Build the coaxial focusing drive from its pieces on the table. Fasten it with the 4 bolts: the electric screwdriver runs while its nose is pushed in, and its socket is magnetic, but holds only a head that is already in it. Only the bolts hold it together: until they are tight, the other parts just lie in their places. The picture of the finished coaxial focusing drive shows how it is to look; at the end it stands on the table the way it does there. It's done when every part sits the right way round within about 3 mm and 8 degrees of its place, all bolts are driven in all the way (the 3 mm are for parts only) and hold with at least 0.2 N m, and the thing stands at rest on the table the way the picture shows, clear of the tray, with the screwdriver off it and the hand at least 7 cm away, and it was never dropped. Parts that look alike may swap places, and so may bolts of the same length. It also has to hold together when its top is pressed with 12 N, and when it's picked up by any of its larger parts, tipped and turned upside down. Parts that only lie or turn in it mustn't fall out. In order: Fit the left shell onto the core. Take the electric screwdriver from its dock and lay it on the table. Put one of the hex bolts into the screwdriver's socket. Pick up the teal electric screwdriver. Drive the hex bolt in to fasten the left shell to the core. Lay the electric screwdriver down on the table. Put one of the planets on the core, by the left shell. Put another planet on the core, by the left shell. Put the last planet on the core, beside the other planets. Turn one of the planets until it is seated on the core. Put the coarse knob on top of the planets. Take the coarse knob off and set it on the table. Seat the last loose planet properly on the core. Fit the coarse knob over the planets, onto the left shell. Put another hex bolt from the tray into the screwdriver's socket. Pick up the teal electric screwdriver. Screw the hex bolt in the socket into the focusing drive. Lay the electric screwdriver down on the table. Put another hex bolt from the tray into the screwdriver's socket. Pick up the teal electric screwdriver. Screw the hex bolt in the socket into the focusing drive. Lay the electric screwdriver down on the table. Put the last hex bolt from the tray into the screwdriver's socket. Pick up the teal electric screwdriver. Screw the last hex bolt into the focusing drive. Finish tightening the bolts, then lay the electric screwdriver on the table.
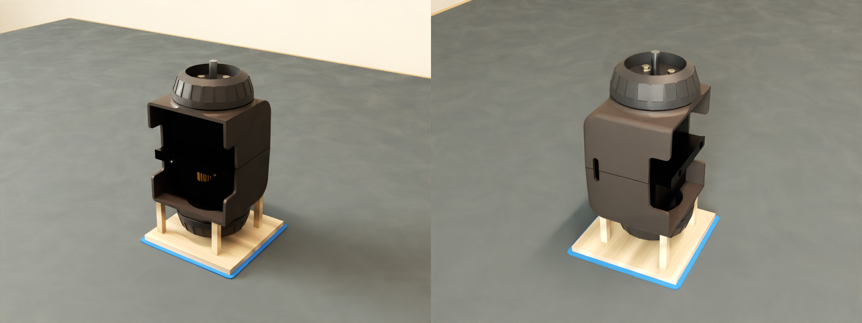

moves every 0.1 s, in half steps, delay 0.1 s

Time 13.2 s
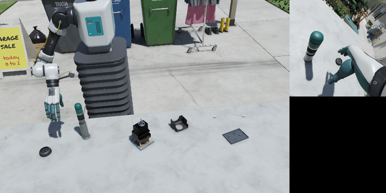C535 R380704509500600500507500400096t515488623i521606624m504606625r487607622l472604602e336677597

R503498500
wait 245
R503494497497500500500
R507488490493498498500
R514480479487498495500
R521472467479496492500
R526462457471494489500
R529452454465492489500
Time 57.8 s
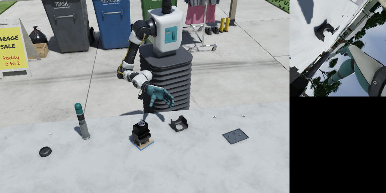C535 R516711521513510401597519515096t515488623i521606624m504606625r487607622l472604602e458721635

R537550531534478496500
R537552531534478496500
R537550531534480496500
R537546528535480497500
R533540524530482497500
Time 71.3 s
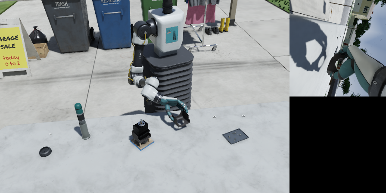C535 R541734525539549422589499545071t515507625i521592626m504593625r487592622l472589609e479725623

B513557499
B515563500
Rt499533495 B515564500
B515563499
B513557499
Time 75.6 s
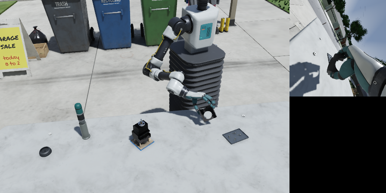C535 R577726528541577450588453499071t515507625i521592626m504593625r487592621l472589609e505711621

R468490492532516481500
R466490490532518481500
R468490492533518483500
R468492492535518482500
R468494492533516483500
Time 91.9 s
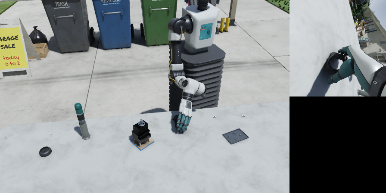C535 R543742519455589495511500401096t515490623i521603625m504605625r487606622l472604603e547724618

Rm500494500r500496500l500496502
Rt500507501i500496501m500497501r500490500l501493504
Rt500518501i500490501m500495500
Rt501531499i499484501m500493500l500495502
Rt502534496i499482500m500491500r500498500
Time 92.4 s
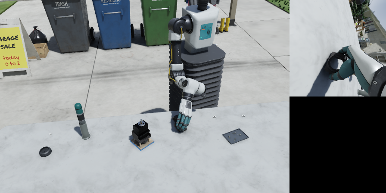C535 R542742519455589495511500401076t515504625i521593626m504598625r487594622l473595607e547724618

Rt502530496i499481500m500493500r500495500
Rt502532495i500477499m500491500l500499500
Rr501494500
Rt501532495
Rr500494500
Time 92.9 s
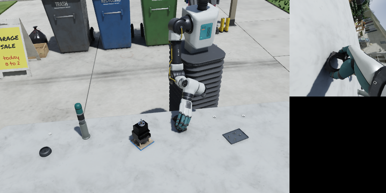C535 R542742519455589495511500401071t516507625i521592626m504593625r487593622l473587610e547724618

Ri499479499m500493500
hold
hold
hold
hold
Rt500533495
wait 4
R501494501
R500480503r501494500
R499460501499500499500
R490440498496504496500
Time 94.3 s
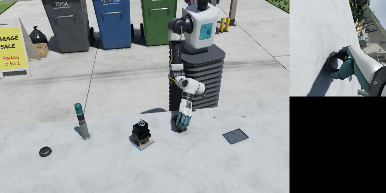C535 R542741519455589495511500401071t515507625i521592625m504593625r487592621l473587610e547724618

R481430491496510490500t500533495
R465426486494516484500
R455428481491520478500
R444432478490524474500
R442436475490526471500
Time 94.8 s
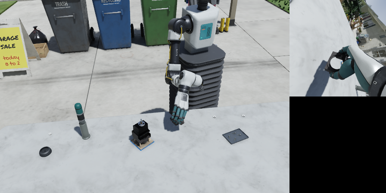C535 R537726516464593495502495400071t515507625i521592625m504593625r487592621l473587610e539720610

R439440475490528471500
R439444475487528471500i500479500
R439448475487528471500
R440450473487528471500i500479499
R440454473488528473500t500533495
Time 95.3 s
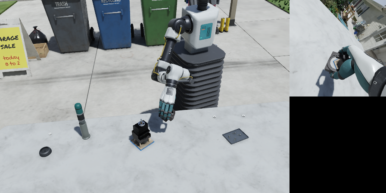C535 R523713509485599492477488403071t515507625i521592626m504593625r488592621l473587610e516709604

R440454473487528471500
R440458476487526471500
R440460476487526471500
R440462476487528471500
R442464475487528471500
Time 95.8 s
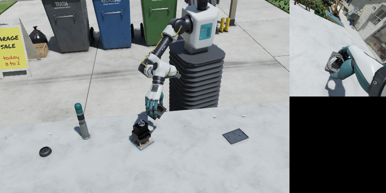C535 R509704502506598483454488412071t515506625i521591625m504593625r488592621l473587610e497695603

R440468476487528471500
R440474476488526473500
R441478478488528473500
R444482478488526473500t501533495
R454488483490522477500
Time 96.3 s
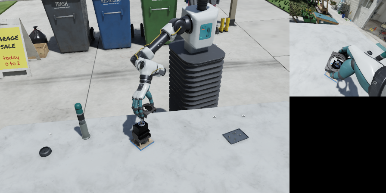C535 R495698496524592470433494426071t514506625i521591625m504593625r488592621l473587610e487682605

R461494487492518483500
R478504493495512488500m501493499
R489510497
R499510501r500494501
R500504503
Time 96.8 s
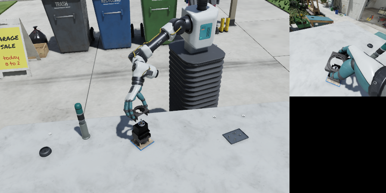C535 R487698492532587462423500436071t514506625i521591625m504592625r488592621l473588610e485679606

Rm500494500
Rt502533495r500495500
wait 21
Rt502533495
hold
hold
hold
hold
hold
hold
hold
Rm499493499
hold
hold
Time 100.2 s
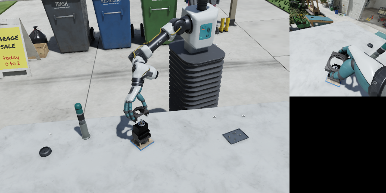C535 R487699492532587462423500436071t515507625i521592625m504593625r487592622l473588609e485679606

hold
hold
hold
Rt501533495
hold
Rm501493500
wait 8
Ri500478500
hold
R503500503
R504516504
R504532507501500499500
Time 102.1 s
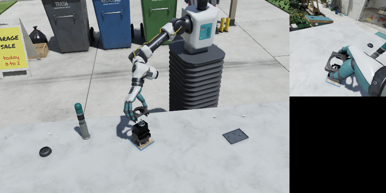C535 R487699492532587462423500436071t515507625i521592626m504593625r487592622l473588609e485679606

R505544509
R505544509
R505540506
R503532503
R501528499t500533495
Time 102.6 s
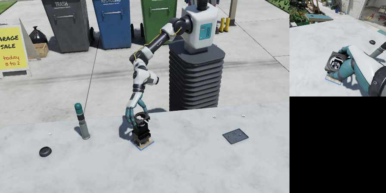C535 R488710493532587462423501436071t515507625i521592626m504593625r487592622l473588609e486684608

R500526497
R500520494
R500516494t501533495
R502514496
R501514499
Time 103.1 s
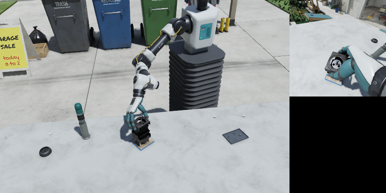C535 R487716492532587462423501436071t515507625i521592626m504593625r487593622l473588609e490689607

R503516500
R503516500
Rt502533495
hold
hold
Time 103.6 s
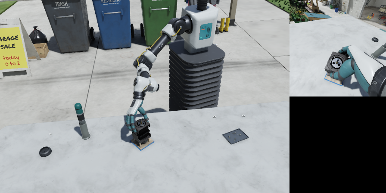C535 R487719491532587462423501436071t515506625i521591626m504592625r487592622l473588609e492691607

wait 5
R503502500
R503506500
R503508500
R504506499m500494499
R506504500
R507504502
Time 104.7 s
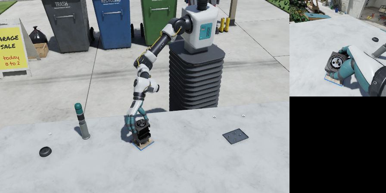C535 R487720491532587462423500436071t515506625i521591626m504592625r487592622l473588609e492692607

R508504503
R510504505t503533495
R511504506
R511502506m500493500
hold
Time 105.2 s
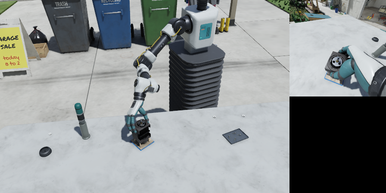C535 R488721492532587462423500436071t515507625i521592626m504593624r487593621l473588609e492692608

Rt502531495i499476499
R507502502m500491500
R506502500
R503502500
R503500500m500492500
Ri500477499
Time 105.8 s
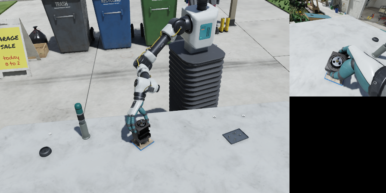C535 R488721492532587462423500436071t515507625i521592626m504593625r487593621l473589609e492692607

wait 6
Rt502531496i500479500m500493500
Rt501515499i500490500m500497500r500497500l500501500
Rt500499500i500501500m500501500r500501500
Rt500498500i500502500m500502500r500503500l500502499
Rt500496500i500504500m500504500r500504500l500504499
Rt500486499i500511499m500511500r500508500l500510496
Rt500483498i500512498m500512500r500511500l500512495
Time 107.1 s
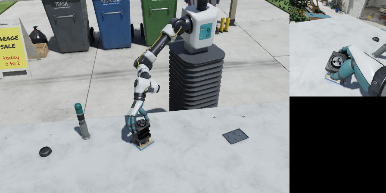C535 R488721492532587462423501436079t515503625i521596625m504597625r487597622l473592608e492692607

Ri500507499m500508500l499510495
Rt500495499
hold
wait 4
Rl500502499
hold
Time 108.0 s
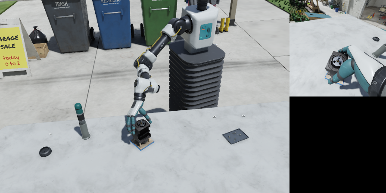C535 R488721492532587462423501436096t515488623i521606624m504607625r487607622l472602603e492692607

hold
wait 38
R500488506
R495478510
R488462516
R482450522
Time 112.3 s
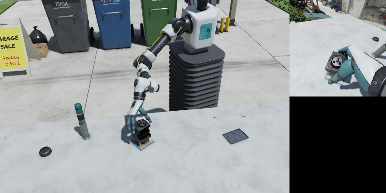C535 R488720492532587462423501436096t515488623i521606624m504607625r487607622l472604602e490691608

R483450523
R488460519
R495474513
hold
hold
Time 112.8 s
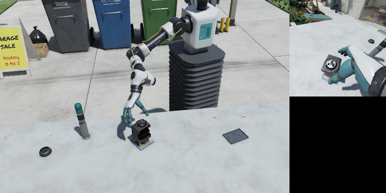C535 R484711496532587462423501436096t515488623i521606624m504607625r487607622l472604602e480677612

hold
hold
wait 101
R503494503
R508486503
R520476504
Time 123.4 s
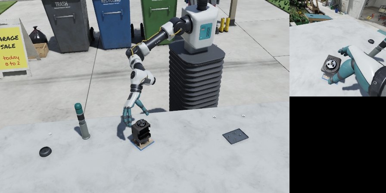C535 R484711496532587462423501436096t515488623i521606624m504607625r487607622l472604602e480677612

R537460504
R549448506
R558440507
R556442508
R545454505
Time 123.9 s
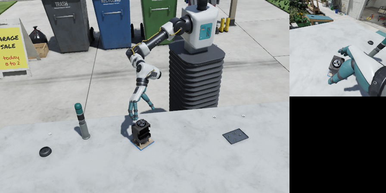C535 R494701497532587462423501436096t515488623i521606624m504607625r487607622l472604602e480676610

R528468504
R514484503
R506490503
hold
hold
hold
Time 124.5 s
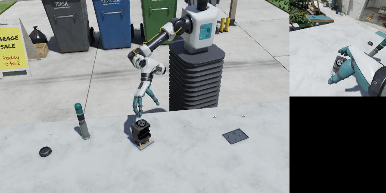C535 R499696497532587462423501436096t515488623i521606624m504607625r487607622l472604602e483679608

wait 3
B502498496
B508492484
B517483465
B524474448
B529469439
B529468439
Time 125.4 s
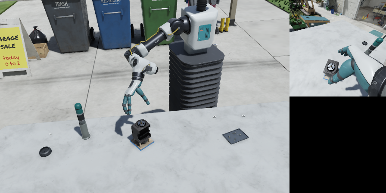C535 R481695499529587459418500443096t515488623i521606624m504607625r487607622l472604602e475679610

B526472445
B519480458
B511490477
hold
hold
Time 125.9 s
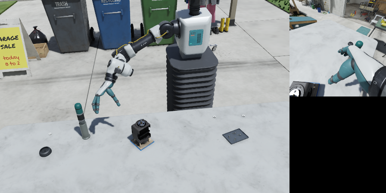C535 R445696504522587455410501457096t515488623i521606624m504607625r487607622l472604602e458678616

hold
hold
hold
hold
hold
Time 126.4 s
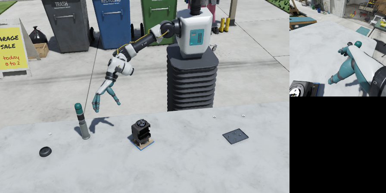C535 R446696504522587455410501457096t515488623i521606624m504607625r487607622l472604602e458679615

hold
hold
hold
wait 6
Rt500510501i500495501m500493500r500494500l500496502
R500496500503498506500i500488501m500487500r500488500l500491505
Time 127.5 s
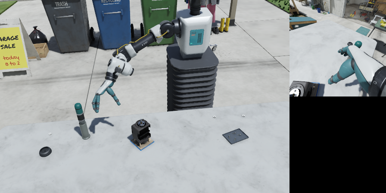C535 R446696504522587455410501457096t515488623i521606624m504607625r487607622l472604602e458679615

R497494500507496510500t500509501i500491501m500487500r500488500
R494496500513494518500t500506500i500495500m500494500r500495500l500494503
R493494498519492523500t500504501m500499500r500497500l500498501
R493496498521490529500t500510501i500496500m500499500
R492496497524490532500t500501500i500498500
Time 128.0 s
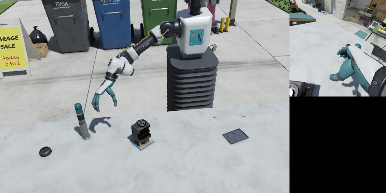C535 R444696504514592463411495454078t515501624i521594626m504594625r487594622l472594607e463685609

R490496498526490534500
R492496497526490534500
R490496498524488535500t500498500
R492498500523488533500
R492498500524490532500
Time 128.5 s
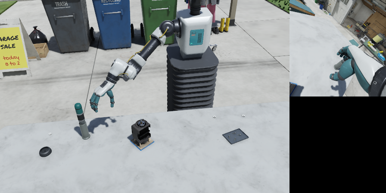C535 R441696504491598483419483444076t515502624i521592626m504593625r487593622l472594607e476693596

R490498498526490534500
R490498498526490534500
R490498498524488535500
R492500500523488533500
R490500501524488532500
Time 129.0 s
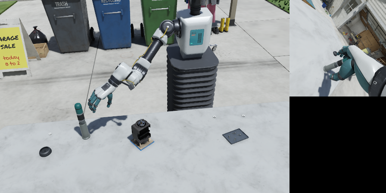C535 R437696504466594501430475433076t515501625i521592626m504593625r487593622l472594607e485696589

R489502500524490532500
R489500500526490534500
R490500498524490535500
R490500501523488533500
R490502501524488532500
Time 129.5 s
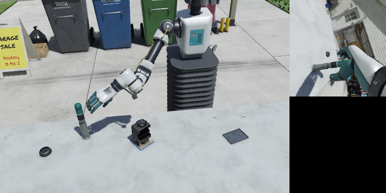C535 R433697504441580515444473421076t515501625i521592626m504593625r487593622l472594607e490698586

R489502502524488532500
R489502500526490534500
R489502500526488534500
R489502502524488532500
R489502502524488532500
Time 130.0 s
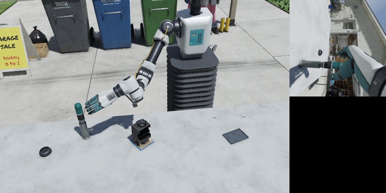C535 R429697503421557522459478412076t515501625i521592626m504593625r487593622l472594607e493701587

R487504504523490533500
R489504502523490533500
R487504504524488532500
R487504504526488534500
R486502502524488532500
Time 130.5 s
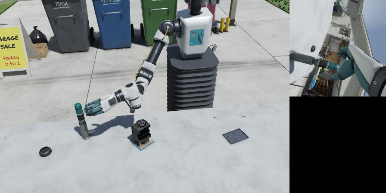C535 R426698504407529523472487405076t515501625i521592626m504593625r487593622l472594607e493704590

R487504504523490531500
R489504502519490526500
R493508504515492519500
R496514504508496512500
R498518504
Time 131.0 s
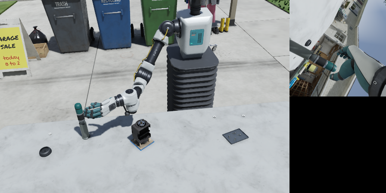C535 R422699504402503518482499402076t515501625i521592626m504593625r487593622l472594607e491706595

R501514501501500501500
hold
R503496503
hold
hold
